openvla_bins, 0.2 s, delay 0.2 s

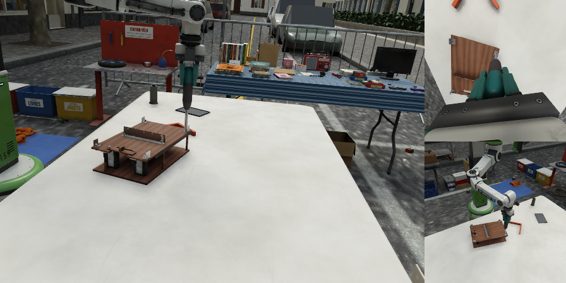R -81 -202 1186, -8 93 36, 99 4 11, 32. Base. Camera 1266, 7 -93 -36

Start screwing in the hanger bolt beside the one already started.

128 128 128 128 128 128 0 128 128 128
